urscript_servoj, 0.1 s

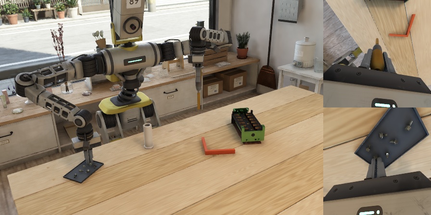R joints 86 78 -115 119 -104 67 44, 319 -343 15, -3 0 -100, -1 -100 0, 4. L joints 108 58 -82 121 -70 105 119, 342 217 288, 0 0 -100, 79 -61 0, 30. Torso joints 368. Base. Camera 1512 -602 760, -81 43 -40, 48 87 -5
servoj([1.5083, 1.3699, -2.0110, 2.0747, -1.8133, 1.1672, 0.7699]) # right
rq_move(246) # right
servoj([1.8798, 1.0103, -1.4256, 2.1200, -1.2133, 1.8249, 2.0790]) # left
rq_move(186) # left
set_torso([0.368])
set_base([0.000, 0.000, 0.0000])

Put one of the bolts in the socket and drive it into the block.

servoj([1.5082, 1.3709, -2.0107, 2.0777, -1.8121, 1.1687, 0.7707]) # right
rq_move(254) # right
servoj([1.8832, 1.0105, -1.4251, 2.1192, -1.2104, 1.8267, 2.0963]) # left
rq_move(209) # left
set_base([0.000, 0.000, -0.0001])
